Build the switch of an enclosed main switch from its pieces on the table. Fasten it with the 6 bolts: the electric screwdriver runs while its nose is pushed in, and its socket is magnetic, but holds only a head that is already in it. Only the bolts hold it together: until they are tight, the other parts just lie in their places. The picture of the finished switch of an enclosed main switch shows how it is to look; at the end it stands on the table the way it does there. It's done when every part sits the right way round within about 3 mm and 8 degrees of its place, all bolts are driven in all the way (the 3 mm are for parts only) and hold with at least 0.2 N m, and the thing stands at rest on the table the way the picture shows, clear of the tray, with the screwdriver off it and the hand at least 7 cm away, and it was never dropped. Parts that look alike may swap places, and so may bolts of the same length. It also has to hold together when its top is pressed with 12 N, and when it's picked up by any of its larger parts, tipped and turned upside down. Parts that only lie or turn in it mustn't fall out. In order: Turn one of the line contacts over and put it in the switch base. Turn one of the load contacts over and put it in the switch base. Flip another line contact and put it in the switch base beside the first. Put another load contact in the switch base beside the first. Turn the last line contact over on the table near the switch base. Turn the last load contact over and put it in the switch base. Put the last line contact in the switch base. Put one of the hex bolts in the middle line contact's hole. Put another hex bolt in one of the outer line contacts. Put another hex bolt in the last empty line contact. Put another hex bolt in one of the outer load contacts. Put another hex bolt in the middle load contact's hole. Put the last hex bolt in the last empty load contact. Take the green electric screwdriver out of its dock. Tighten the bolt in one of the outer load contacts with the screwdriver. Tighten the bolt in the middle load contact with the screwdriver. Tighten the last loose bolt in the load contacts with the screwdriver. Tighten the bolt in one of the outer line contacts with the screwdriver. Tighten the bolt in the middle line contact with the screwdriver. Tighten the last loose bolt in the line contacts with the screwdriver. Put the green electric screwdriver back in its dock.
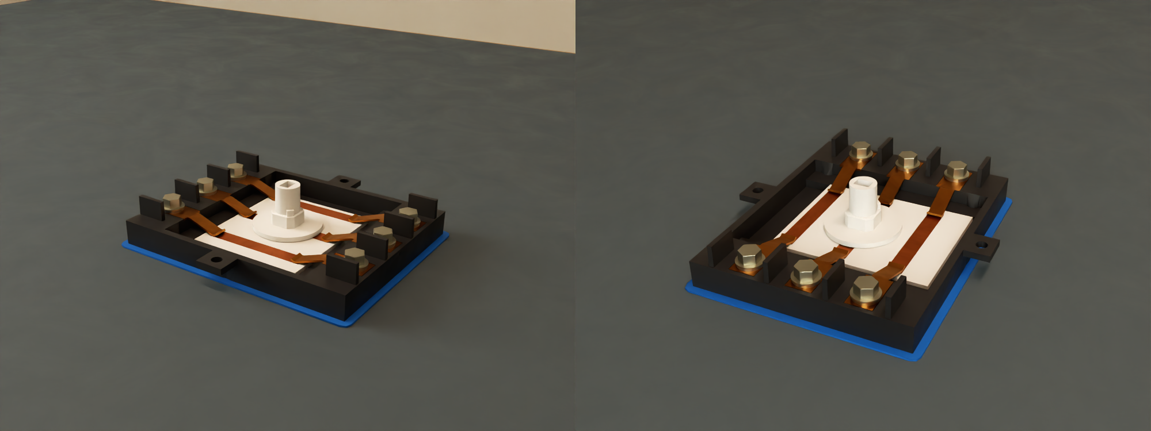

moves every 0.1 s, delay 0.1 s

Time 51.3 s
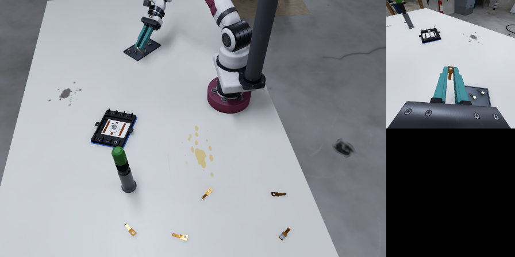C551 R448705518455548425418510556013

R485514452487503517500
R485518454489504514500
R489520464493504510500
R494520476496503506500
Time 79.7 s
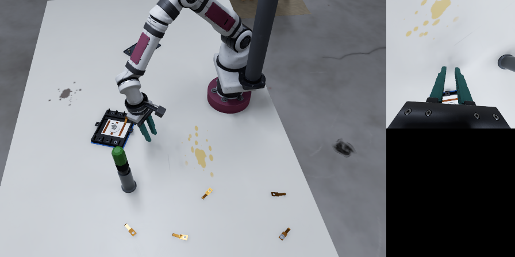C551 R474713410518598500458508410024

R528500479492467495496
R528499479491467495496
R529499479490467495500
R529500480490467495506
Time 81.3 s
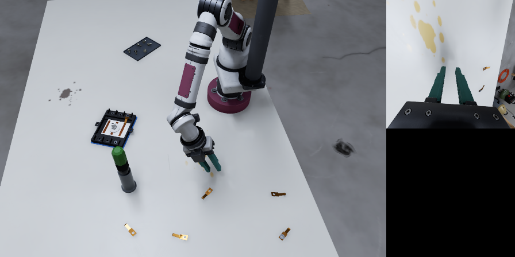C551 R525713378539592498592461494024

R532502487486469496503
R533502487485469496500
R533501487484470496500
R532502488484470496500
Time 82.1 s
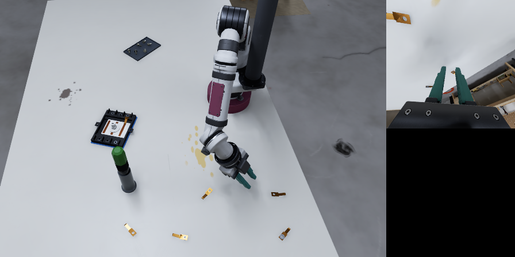C551 R555714368551586499546474585023

R534504491482472495500
R532505492483473496500
R526507494486478496500
R519509495490484497500
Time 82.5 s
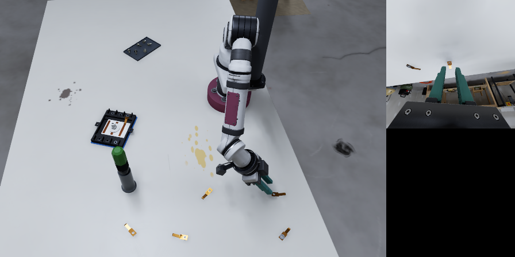C551 R568716365556583500508495600023

R511508497494491498500
R505505499497497499500
hold
hold
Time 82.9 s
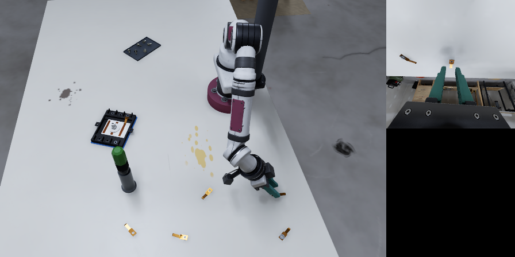C551 R571718365557582500500500600023

hold
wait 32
R500501500
R500503500500499500503
R499507501
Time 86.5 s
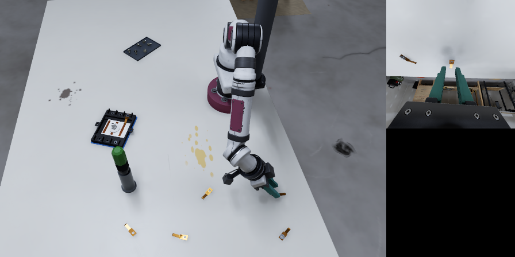C551 R571719365557582500500500600026

R499511502500499500495
R500511501
R500509500
R500506500
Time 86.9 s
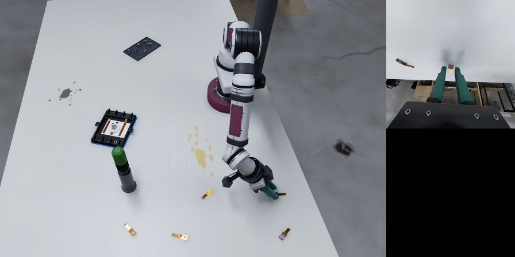C551 R571723365557582501499500600021

R500503500
hold
hold
R500500500500500500479
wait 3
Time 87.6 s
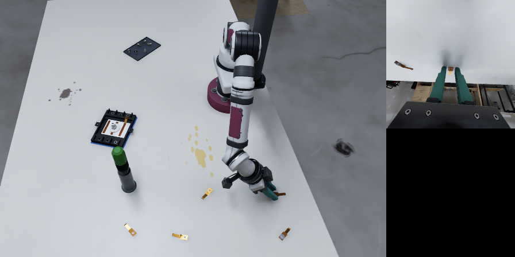C551 R571724365557582500499500600021

hold
hold
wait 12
R500498500
R499495500
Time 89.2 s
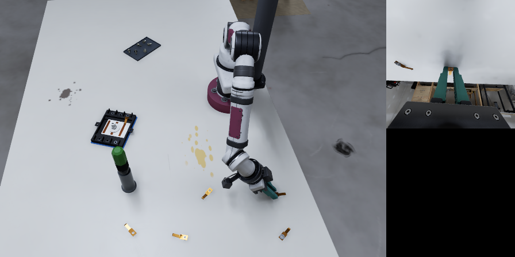C551 R571724365557582500499500600013

R498490501501502500500
R495486501503505499500
R488486503508511498500
R480488505513518497500
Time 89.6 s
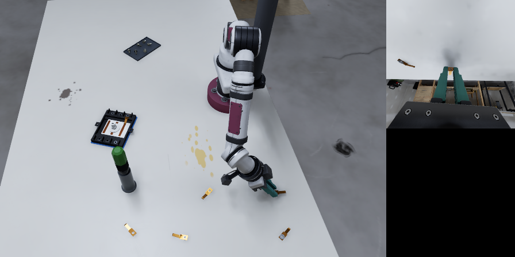C551 R569719365558582500505497600013

R475491507516524496500
R472494508518526495500
R471496508519527495500
R471496509519527495500
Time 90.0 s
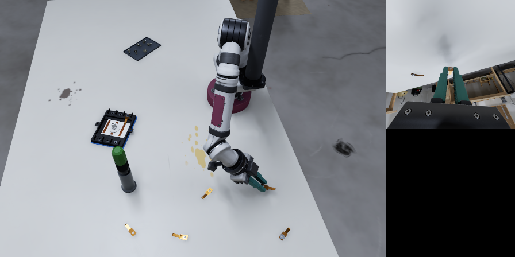C551 R560716368562578498533477591013

R472496509519526494500
R473497510519526494500
R473498510519526493500
R473497510519526493500
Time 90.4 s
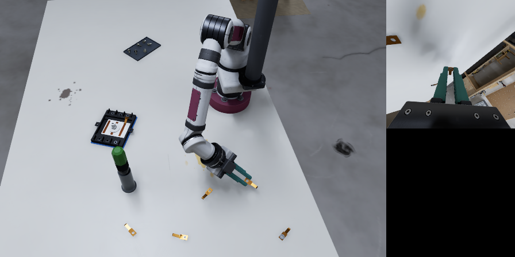C551 R546714372568573492563447557013

R474498510519526492500
R474498510519526491500
R474498510519525491500
R474497511519525491500
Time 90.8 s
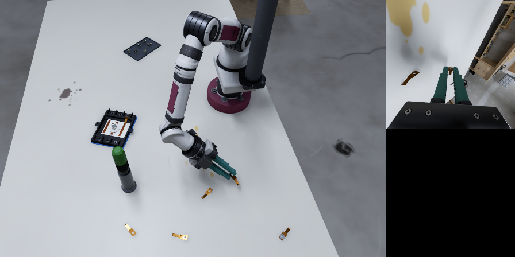C551 R534713376573567484569428512013

R474497511519525489500
R474498511519525488500
R475499512518524488500
R475499513518524488500
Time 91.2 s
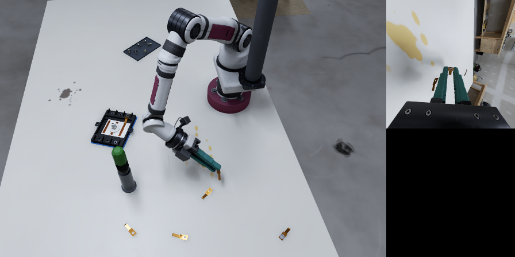C551 R523712381575560473552421468013

R475499513518524487500
R475500513518524486500
R475501514517523485500
R475500514517523484500
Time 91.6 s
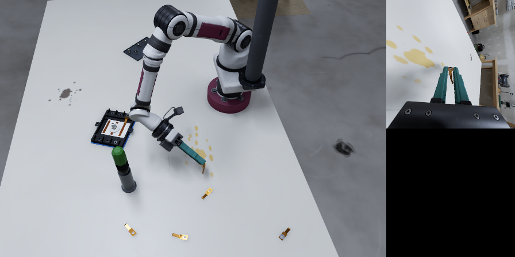C551 R511712386575553461517426434013

R476500514517523483500
R476500514516523483500
R476501515516522482500
R476501515515522481500
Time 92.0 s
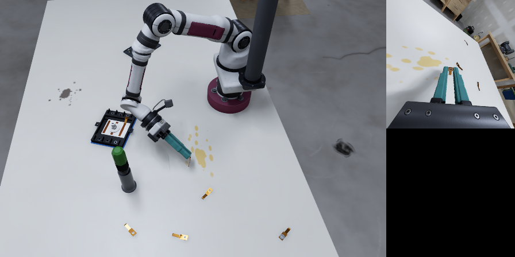C551 R501712393572544447474446420013

R476502515515522480500
R476502516514521480500
R476503516513520479500
R478504515512519480500
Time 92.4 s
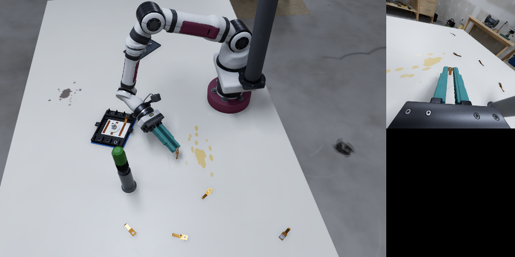C551 R491713399566537435441472424013

R484507512509514484500
R489509508506509490500
R495508504503505495500
R499505501
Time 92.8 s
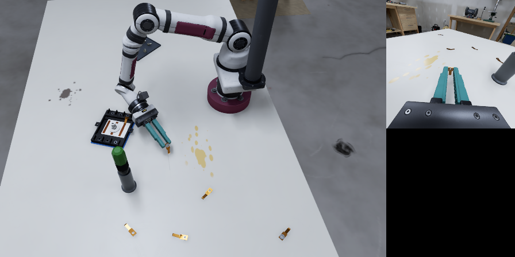C551 R484716405559531425422499438013

hold
hold
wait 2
R500500500500500500507
R500501500
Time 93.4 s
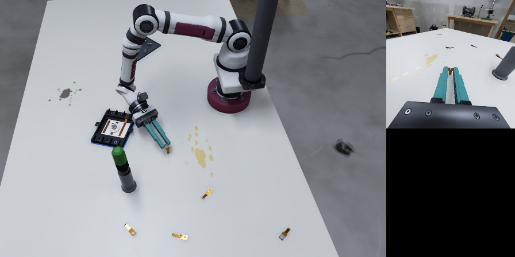C551 R484717405558531425421500439013

R500502500
R500503500
R500503500
R499502501
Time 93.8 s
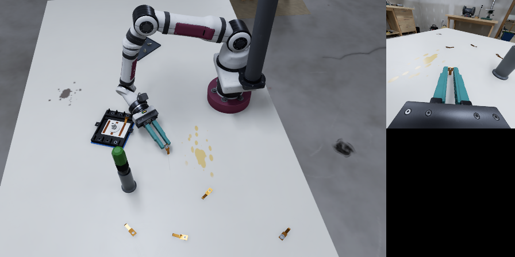C551 R484718405558531425421500439013

R498503502
R498503503501500501500
R498503503503500502507
R498503503505500504500
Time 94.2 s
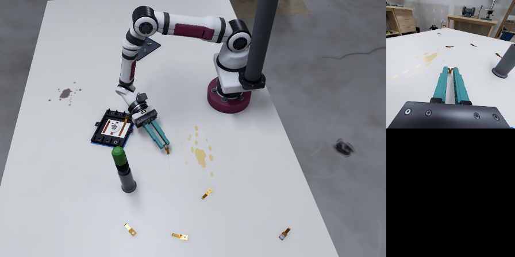C551 R483718406558531425421500439013

R498503503507500506500
R498504504510500508500
R497504504513500510500
R497503504515499511500
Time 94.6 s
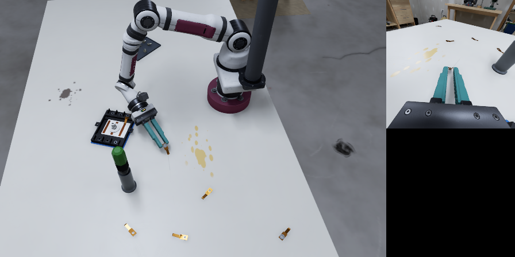C551 R482720407555543428421500439014

R497503503515499512500
R498503503515499512500
R498503503515500512500
R498504503515500512500
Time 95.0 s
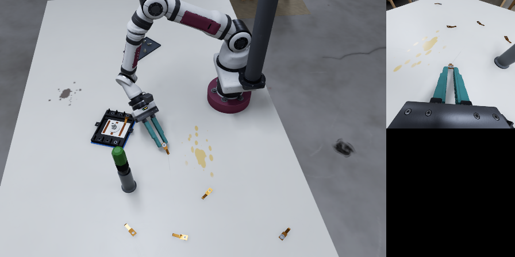C551 R480721409546566441421500438014

R498504503515500511500
R498504503515500511500
R499504502515500512500
R499504502515499512500
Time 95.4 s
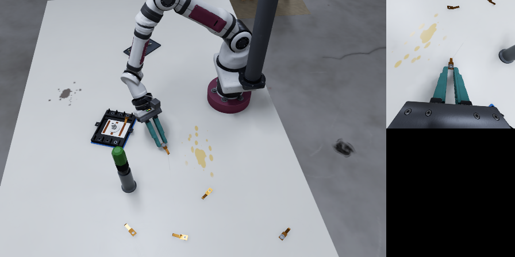C551 R479722411533584457421500439014

R499504502515499512500
R499504502515500511500
R499504502515500511500
R499503501514500511500
